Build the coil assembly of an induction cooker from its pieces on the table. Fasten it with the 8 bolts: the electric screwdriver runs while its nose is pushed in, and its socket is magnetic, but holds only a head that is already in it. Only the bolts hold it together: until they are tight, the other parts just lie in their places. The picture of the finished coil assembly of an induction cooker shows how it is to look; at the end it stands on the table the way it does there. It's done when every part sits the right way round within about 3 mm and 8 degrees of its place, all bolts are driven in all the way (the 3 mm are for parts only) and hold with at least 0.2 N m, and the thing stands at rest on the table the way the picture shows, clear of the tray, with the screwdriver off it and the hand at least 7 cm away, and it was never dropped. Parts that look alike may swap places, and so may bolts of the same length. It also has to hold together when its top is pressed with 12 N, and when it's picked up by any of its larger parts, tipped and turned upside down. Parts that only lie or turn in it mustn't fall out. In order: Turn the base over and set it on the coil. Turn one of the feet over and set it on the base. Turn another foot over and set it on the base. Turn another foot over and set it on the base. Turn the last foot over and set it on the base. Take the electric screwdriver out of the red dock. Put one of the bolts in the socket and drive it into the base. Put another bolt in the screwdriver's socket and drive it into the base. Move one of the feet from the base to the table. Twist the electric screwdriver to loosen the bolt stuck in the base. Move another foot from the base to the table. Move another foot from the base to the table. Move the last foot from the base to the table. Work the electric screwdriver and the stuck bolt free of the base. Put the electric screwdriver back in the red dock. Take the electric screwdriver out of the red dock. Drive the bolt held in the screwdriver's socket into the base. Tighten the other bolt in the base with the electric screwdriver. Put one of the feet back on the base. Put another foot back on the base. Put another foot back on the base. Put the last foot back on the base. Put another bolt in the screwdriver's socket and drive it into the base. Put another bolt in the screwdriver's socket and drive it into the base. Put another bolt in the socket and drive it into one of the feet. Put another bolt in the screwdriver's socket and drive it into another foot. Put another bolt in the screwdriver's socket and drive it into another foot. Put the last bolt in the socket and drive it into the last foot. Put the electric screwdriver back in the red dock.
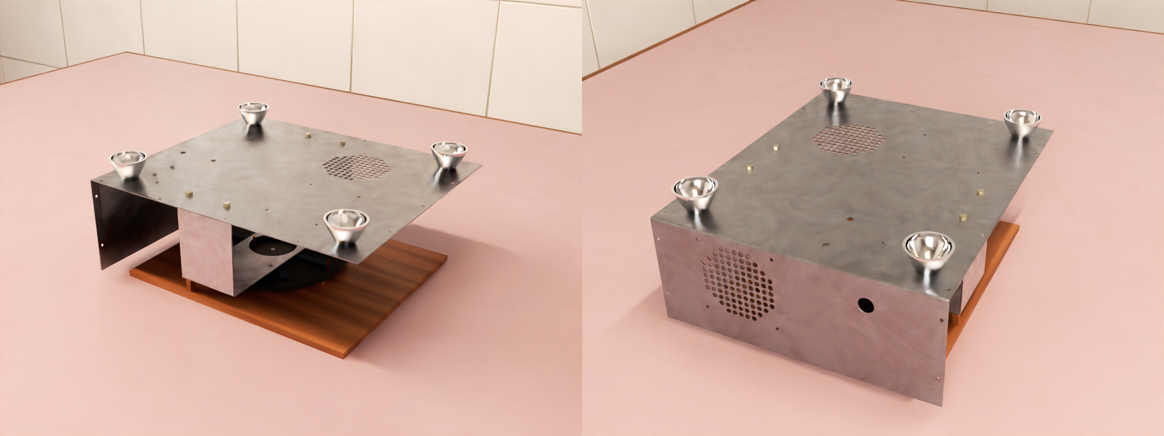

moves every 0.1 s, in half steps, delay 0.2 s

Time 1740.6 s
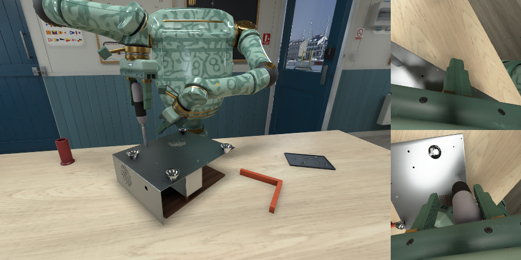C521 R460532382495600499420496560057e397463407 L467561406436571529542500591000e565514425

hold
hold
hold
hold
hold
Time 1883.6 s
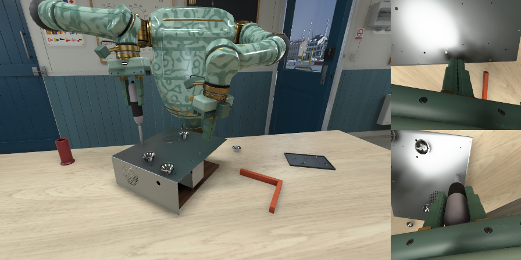C521 R455531385504600492402505520032e386465415 L509554372486598513572502569000e567491416

hold
hold
hold
hold
hold
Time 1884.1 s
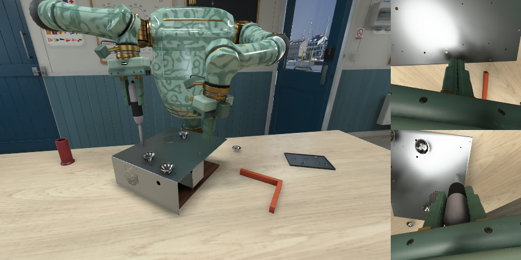C521 R455531385504600493402505520031e386465415 L509554372486598513572502569000e567491416

hold
hold
hold
hold
hold
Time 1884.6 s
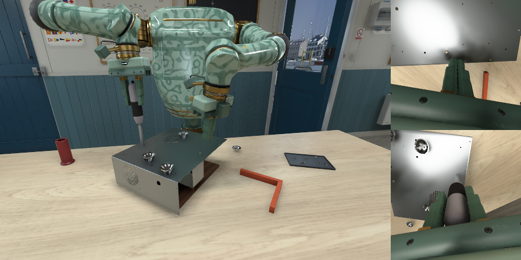C521 R455531385504600492402505520032e386465415 L509554372486598513572502569000e567491416

hold
hold
hold
hold
hold
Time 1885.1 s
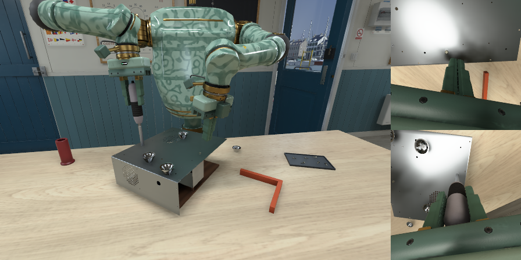C521 R455531385504600492402505520032e386465415 L509554372486598513572502569000e567491416

hold
hold
hold
hold
hold
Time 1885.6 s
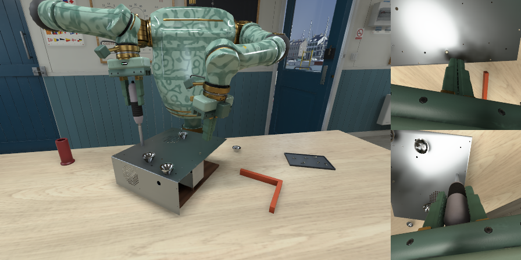C521 R455531385504600492402506520032e386465415 L509554372486598513572502569000e567491416

hold
hold
hold
hold
hold
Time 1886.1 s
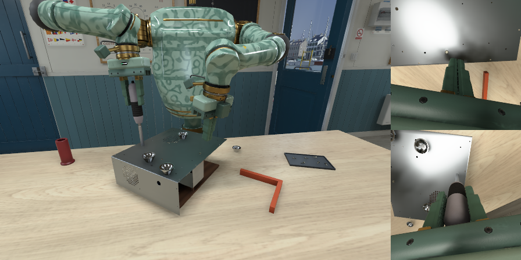C521 R455531385504600492402506520031e386465415 L509554372486598513572502569000e567491416

hold
hold
hold
hold
hold
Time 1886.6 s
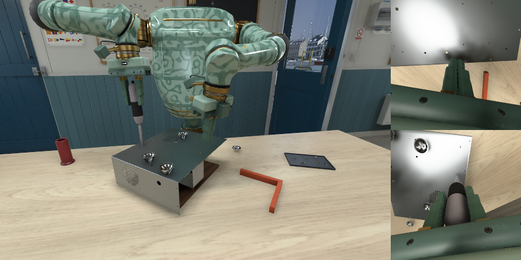C521 R455531385504600493402505520031e386465415 L509554372486598513572502569000e567491416

hold
hold
hold
hold
hold
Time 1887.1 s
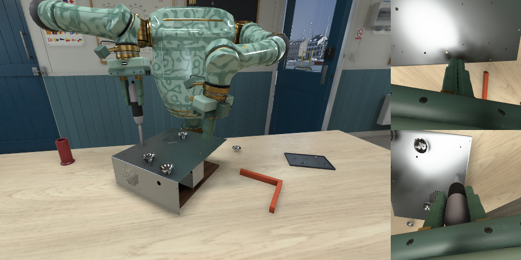C521 R455531385504600493402506520032e386465415 L509554372486598513572502569000e567491416

hold
hold
hold
hold
hold
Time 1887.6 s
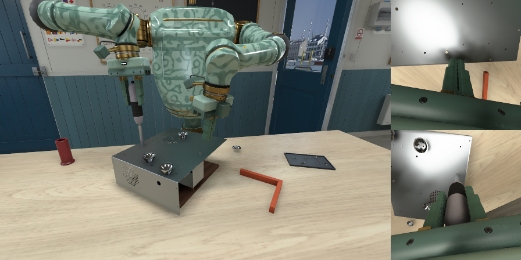C521 R455531385504600493402506520031e386465415 L509554372486598513572502569000e567491416

hold
hold
hold
hold
hold
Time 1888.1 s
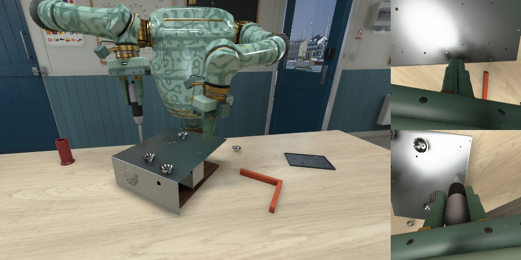C521 R455531385504600493402506520031e386465415 L509554372486598513572502569000e567491416

hold
hold
hold
hold
hold
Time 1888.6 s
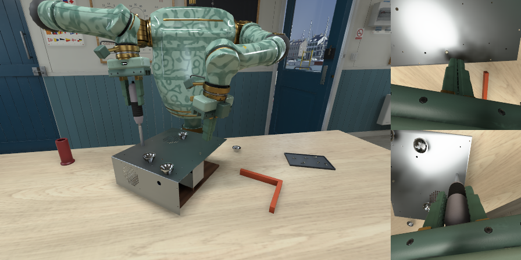C521 R455531385504600493402506520031e386465415 L509554372486598513572502569000e567491416

hold
hold
hold
hold
hold
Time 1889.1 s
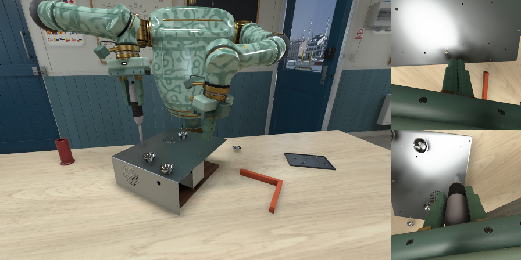C521 R455531385504600493402506520031e386465415 L509554372486598513572502569000e567491416

hold
hold
hold
hold
hold
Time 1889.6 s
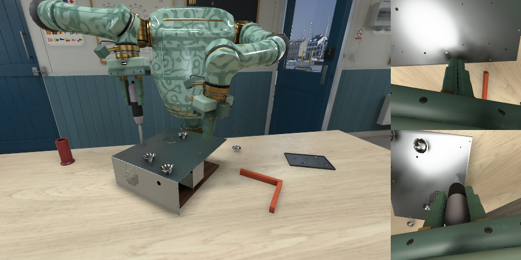C521 R455531385504600492402506520031e386465415 L509554372486598513572502569000e567491416

hold
hold
R501506502
hold
hold
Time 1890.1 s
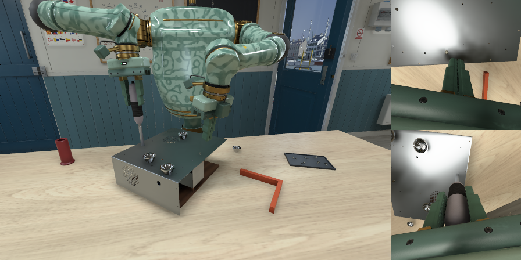C521 R455531385504600492402506520031e386465415 L509554372486598513572502569000e567491416

hold
hold
hold
hold
hold
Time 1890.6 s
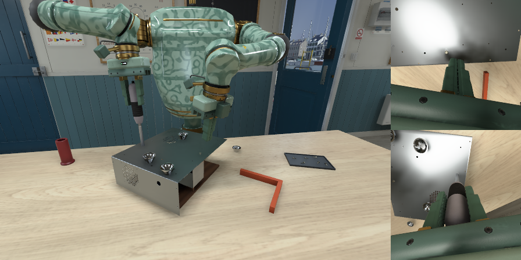C521 R455531385504600492402506520031e386465415 L509554372486598513572502569000e567491416

hold
hold
hold
hold
hold
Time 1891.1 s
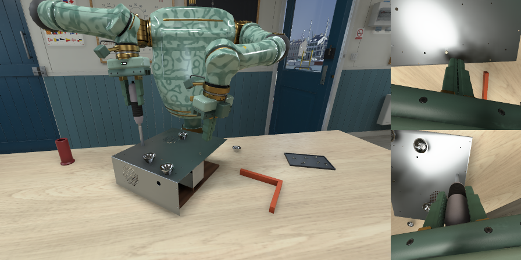C521 R455531385504600492402506520031e386465415 L509554372486598513572502569000e567491416

hold
hold
hold
hold
hold
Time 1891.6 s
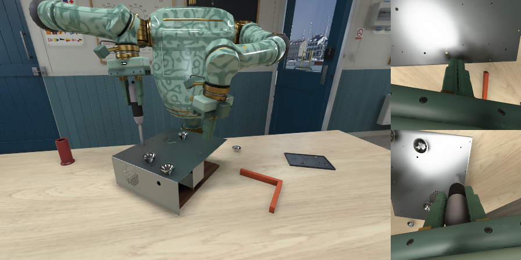C521 R455531385504600492402506520031e386465415 L509554372486598513572502569000e567491416

hold
hold
hold
hold
hold
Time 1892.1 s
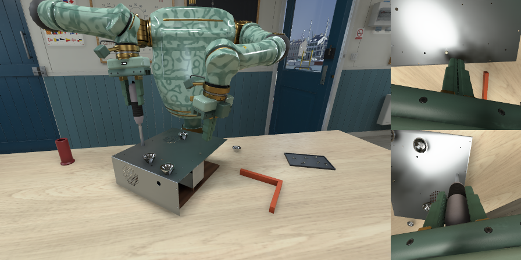C521 R455531385504600493402506520030e386465415 L509554372486598513572502569000e567491416

hold
hold
hold
hold
hold
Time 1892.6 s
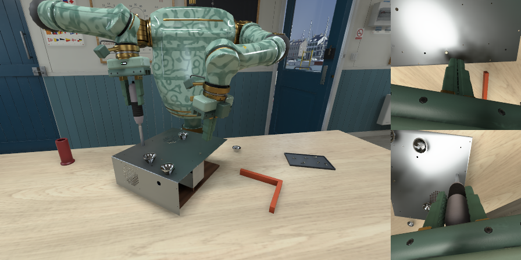C521 R455531385505600492402506520031e386465415 L509554372486598513572502569000e567491416

hold
hold
hold
hold
hold
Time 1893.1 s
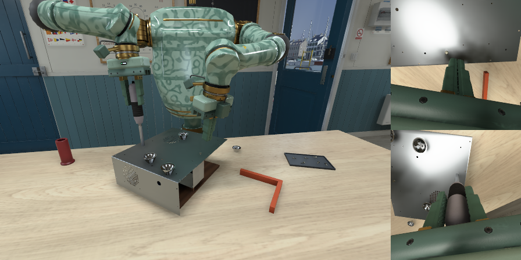C521 R455531385505600492402506520031e386465415 L509554372486598513572502569000e567491416

hold
hold
hold
hold
hold
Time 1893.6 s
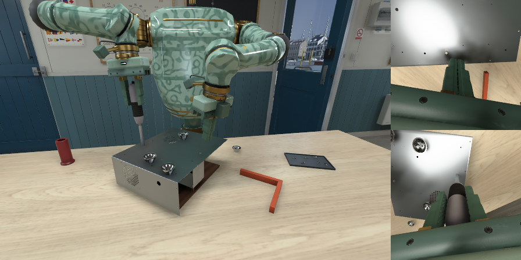C521 R455531385505600492402506520031e386465415 L509554372486598513572502569000e567491416

hold
hold
hold
hold
hold
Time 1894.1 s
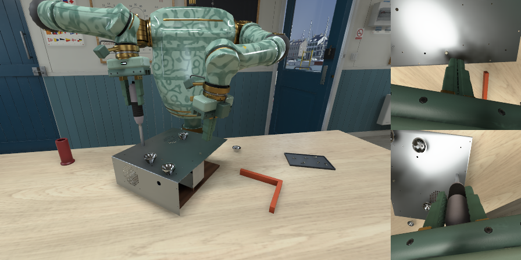C521 R455531385505600493402506520031e386465415 L509554372486598513572502569000e567491416

hold
hold
hold
hold
hold
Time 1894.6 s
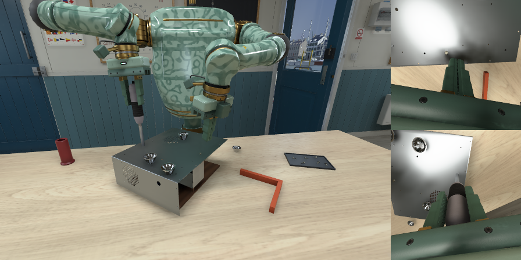C521 R455531385505600493402506520031e386465415 L509554372486598513572502569000e567491416

hold
hold
hold
hold
hold
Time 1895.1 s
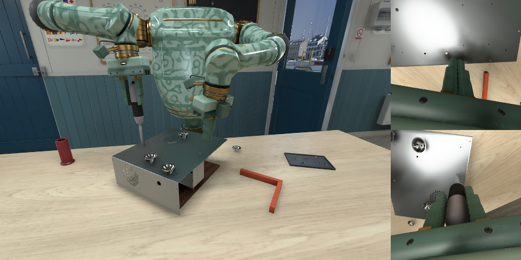C521 R455531385505600493402506520031e386465415 L509554372486598513572502569000e567491416

hold
hold
hold
hold
hold
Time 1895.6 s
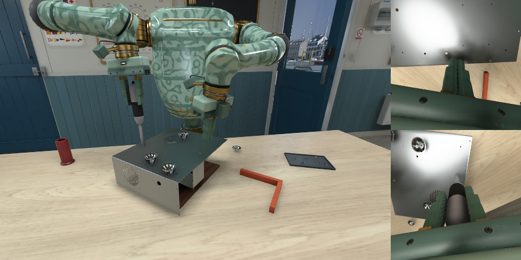C521 R455531385505600493402507520031e386465415 L509554372486598513572502569000e567491416

hold
hold
hold
hold
hold
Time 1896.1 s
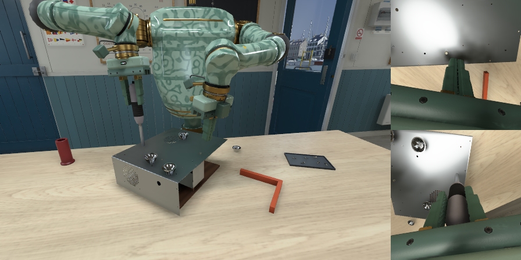C521 R455531385505600494402506520031e386465415 L509554372486598513572502569000e567491416

hold
hold
hold
hold
hold
